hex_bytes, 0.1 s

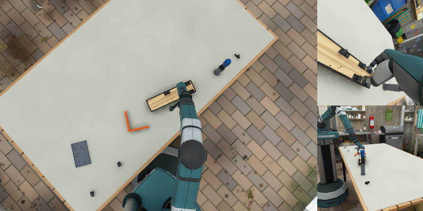R 149 1276 223, 22 97 -3, -20 7 98, 13, tips 15 27 124, 16 66 125, 7 43 74. Base. Camera 1386, 1 99 11, 100 -1 0

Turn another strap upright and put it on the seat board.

80980B7D1861888882DB4800800800800800800800800800800800800
